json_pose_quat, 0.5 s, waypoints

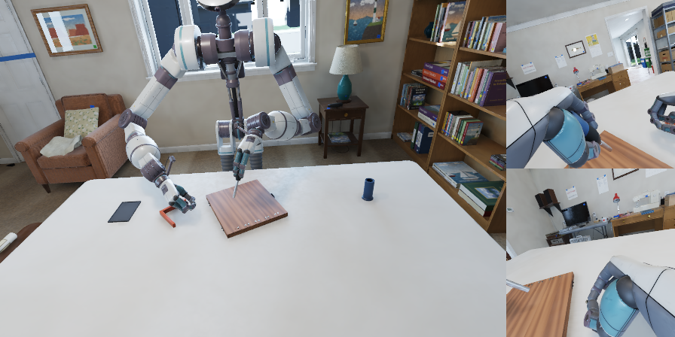R 593 -148 54, -4 73 -68, 100 8 4, 0, tips 24 49 133, 28 64 136, 9 55 85. L 540 57 179, 36 -29 -89, -92 2 -39, 21, tips 22 -36 153, 34 -78 154, 9 -78 154. Base. Camera 1546 199 760, -87 -7 -49, -4 100 -9
{"right": {"position": [0.593, -0.148, 0.054], "rotation": [0.282, -0.616, -0.680, -0.282], "gripper": 0.000, "thumb": [0.024, 0.049, 0.133], "index": [0.028, 0.064, 0.136], "middle": [0.009, 0.055, 0.085]}, "left": {"position": [0.540, 0.057, 0.179], "rotation": [0.037, -0.658, 0.715, -0.236], "gripper": 0.021, "thumb": [0.022, -0.036, 0.153], "index": [0.034, -0.078, 0.154], "middle": [0.009, -0.078, 0.154]}, "base": [0.000, 0.000, 0.000]}

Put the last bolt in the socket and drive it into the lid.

{"right": {"position": [0.603, -0.054, 0.055], "rotation": [0.396, -0.496, -0.721, -0.278], "thumb": [0.025, 0.052, 0.131], "index": [0.028, 0.063, 0.135]}, "left": {"position": [0.539, 0.057, 0.180], "rotation": [0.036, -0.657, 0.715, -0.237], "gripper": 0.007, "thumb": [0.025, -0.068, 0.142], "index": [0.032, -0.064, 0.149], "middle": [0.009, -0.063, 0.147]}}
